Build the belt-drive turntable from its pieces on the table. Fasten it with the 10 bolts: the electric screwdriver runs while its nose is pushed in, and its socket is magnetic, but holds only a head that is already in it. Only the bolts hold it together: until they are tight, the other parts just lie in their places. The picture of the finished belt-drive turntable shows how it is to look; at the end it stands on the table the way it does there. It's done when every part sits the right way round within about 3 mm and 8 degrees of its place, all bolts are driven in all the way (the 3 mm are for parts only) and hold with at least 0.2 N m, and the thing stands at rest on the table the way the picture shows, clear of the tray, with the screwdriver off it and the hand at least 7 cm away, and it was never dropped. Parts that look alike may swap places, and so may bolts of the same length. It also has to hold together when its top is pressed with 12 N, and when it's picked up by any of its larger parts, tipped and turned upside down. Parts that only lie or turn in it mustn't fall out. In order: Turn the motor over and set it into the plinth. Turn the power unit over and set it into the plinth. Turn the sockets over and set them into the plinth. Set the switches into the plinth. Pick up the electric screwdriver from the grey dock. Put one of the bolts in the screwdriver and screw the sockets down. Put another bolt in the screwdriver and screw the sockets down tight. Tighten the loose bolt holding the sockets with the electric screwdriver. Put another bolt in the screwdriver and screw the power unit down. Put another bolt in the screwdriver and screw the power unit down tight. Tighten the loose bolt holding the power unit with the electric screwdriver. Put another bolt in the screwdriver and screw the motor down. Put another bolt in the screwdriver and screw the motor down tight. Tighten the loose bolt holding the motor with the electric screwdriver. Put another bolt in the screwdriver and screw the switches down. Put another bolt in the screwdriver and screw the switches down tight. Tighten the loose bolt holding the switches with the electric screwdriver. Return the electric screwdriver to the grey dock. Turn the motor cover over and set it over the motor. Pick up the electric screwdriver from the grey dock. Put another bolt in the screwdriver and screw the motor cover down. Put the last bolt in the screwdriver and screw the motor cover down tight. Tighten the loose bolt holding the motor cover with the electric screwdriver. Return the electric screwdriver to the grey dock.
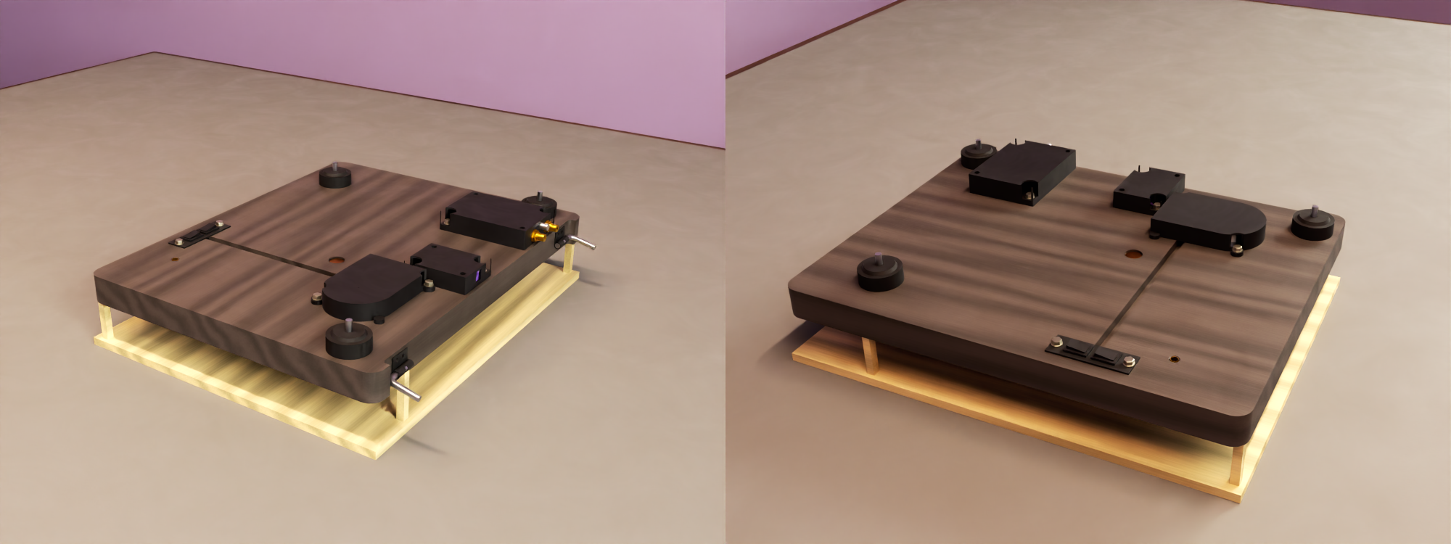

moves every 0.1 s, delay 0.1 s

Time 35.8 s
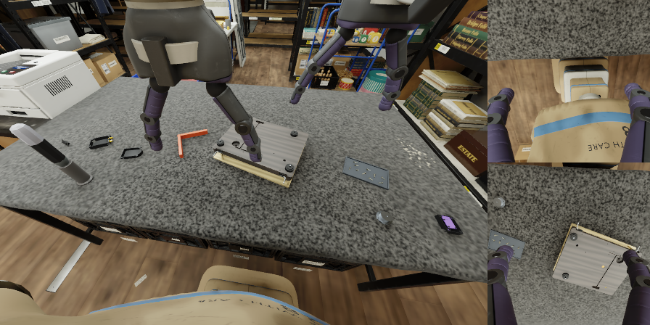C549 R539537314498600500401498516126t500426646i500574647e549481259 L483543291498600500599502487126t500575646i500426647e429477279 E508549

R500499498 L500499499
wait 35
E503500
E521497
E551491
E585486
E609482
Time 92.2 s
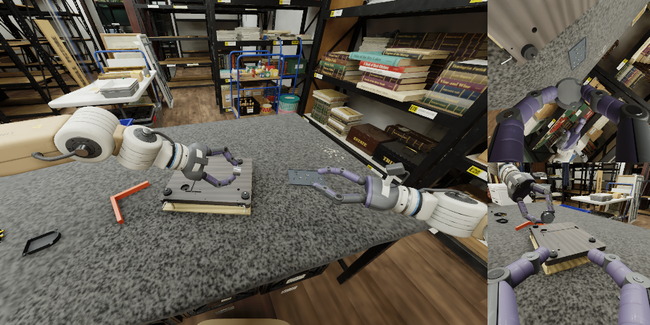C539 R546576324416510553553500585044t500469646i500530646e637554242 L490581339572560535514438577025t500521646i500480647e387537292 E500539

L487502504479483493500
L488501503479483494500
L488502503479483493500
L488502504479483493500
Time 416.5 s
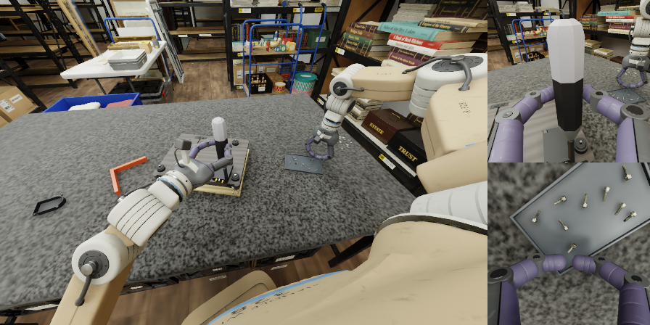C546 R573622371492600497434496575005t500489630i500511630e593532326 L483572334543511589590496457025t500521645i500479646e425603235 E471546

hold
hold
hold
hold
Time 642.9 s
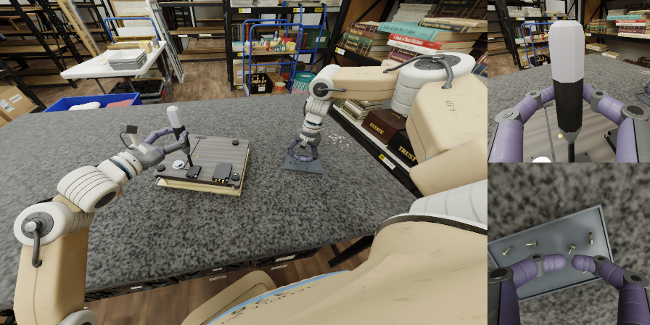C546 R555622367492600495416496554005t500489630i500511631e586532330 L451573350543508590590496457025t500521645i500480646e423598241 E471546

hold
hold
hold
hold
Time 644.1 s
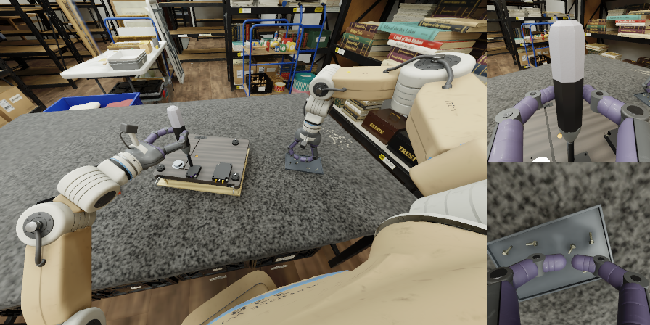C546 R555621367492600495416496554005t500489630i500511631e586532330 L451573350543508590590496457025t500521645i500480646e424598242 E471546

L499497498
L499492499
L500487499
L502484495
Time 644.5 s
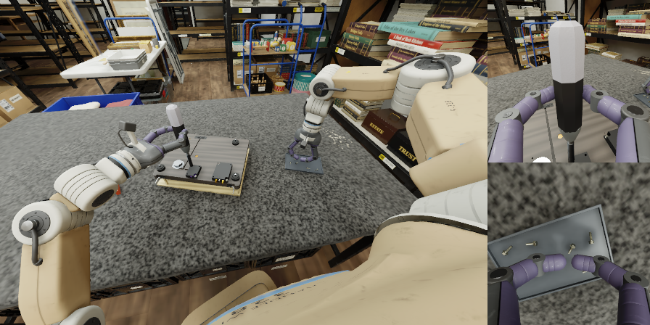C546 R556621367492600495416496554005t500489630i500511631e586532330 L451571349543509590590496457025t500521645i500480646e424597242 E471546

L505482487
L508490481501500500500
L510495479
L510498479
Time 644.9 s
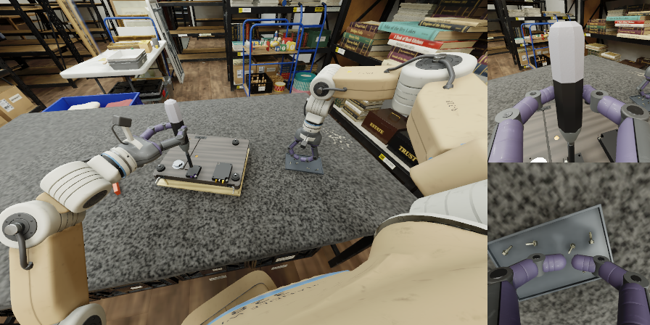C546 R556621366492600495416496554005t500489630i500511631e587532329 L453566345543509590590496458025t500521645i500480646e425598242 E471546

L508501482
L505503488501500500500
L502504494
L500502497
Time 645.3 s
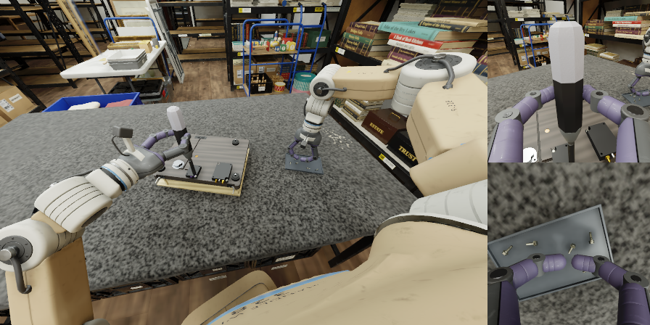C546 R556621367492600495416496554005t500489630i500511631e586532330 L456567338542508590591496458025t500521645i500480646e427601237 E471546

hold
hold
L500498499
hold
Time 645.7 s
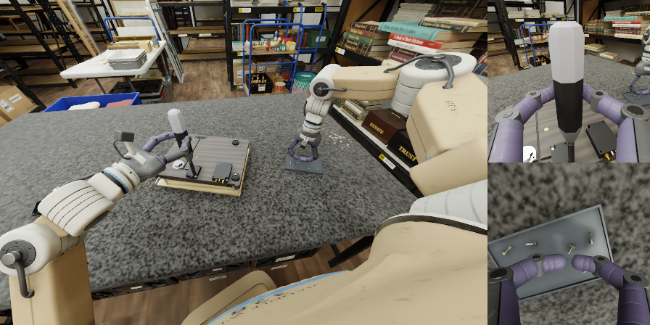C546 R556621367492600495416496554005t500489630i500511631e586532330 L456569338543508590590496458025t500521645i500480646e428602236 E471546

hold
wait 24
L499498499
L499499499
L499499499
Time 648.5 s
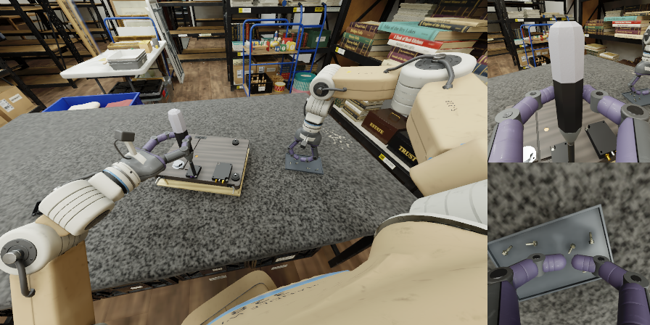C546 R556621367492600495416496554005t500489630i500511631e586532330 L456569338543508590590496458025t500521645i500480646e428602237 E471546

L500499499
L500499499
L500500498
L499500498
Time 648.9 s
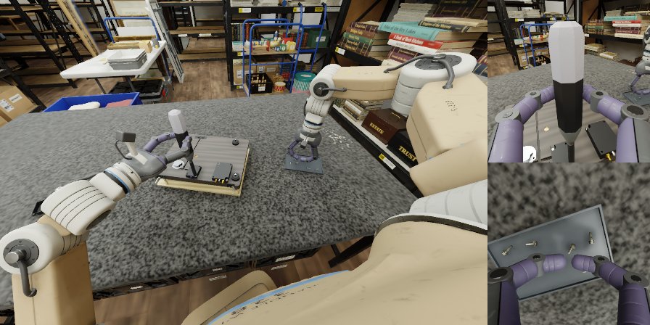C546 R556621367492600495416496554005t500489630i500511631e586532330 L456569338543508590590496458025t500521645i500480646e428602236 E471546

L499500498
hold
L500500498
hold
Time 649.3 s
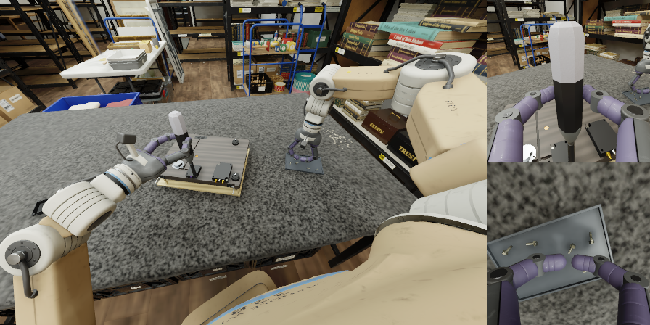C546 R556621367492600495416496554005t500489630i500511631e586532330 L456570338543508590590496458025t500521645i500480646e428603236 E471546

L499499499
L499500499
hold
L500498498
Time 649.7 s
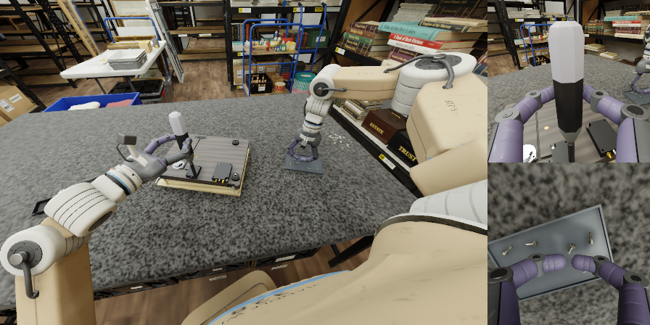C546 R556621367492600495416496554005t500489630i500511631e586532330 L456571338543508590590496458025t500521645i500480646e428603235 E471546

hold
hold
hold
hold
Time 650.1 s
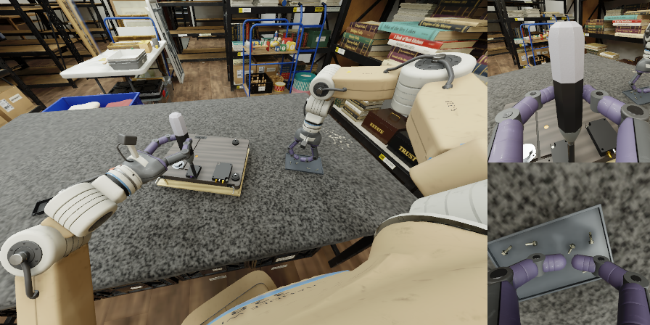C546 R556622367492600495416496554005t500489630i500511631e586532330 L456571338543508590590496458025t500521645i500480646e428603235 E471546

hold
hold
hold
hold
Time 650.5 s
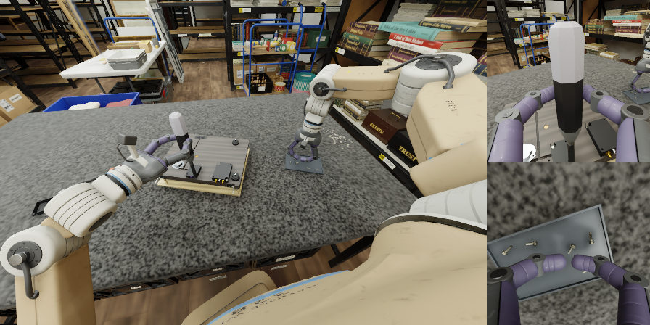C546 R556621366492600495416496554005t500489630i500511631e586532329 L456571338543508590590496458025t500521645i500480646e428603235 E471546

hold
hold
hold
hold
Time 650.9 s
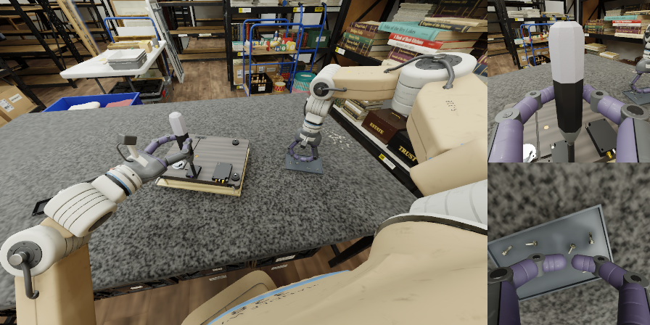C546 R556621367492600495416496554005t500489630i500511631e586532329 L456571338543508590590496458025t500521645i500480646e428603235 E471546

hold
hold
L499501499
L499503499
L500504498
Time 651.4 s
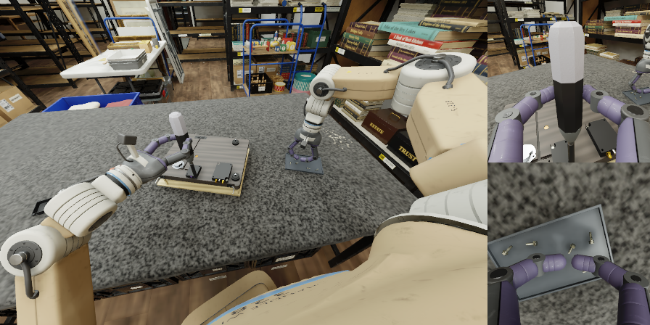C546 R556621367492600495416496554005t500489630i500511631e586532330 L456571338543508590590496458025t500521645i500480646e428603235 E471546

L500505498
hold
L499503499
hold
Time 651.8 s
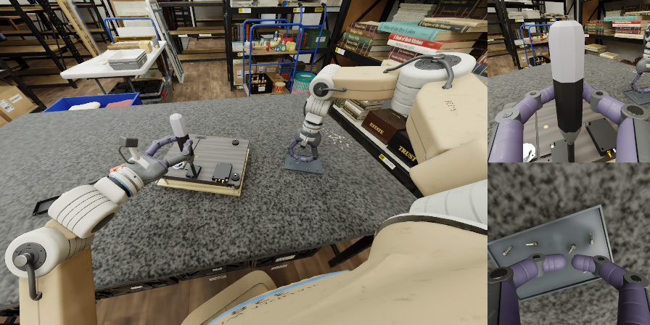C546 R555622367492600495416496554005t500489630i500511631e586532330 L456572338543507590590496458025t500521645i500480646e428604235 E471546

hold
hold
L500503499
hold
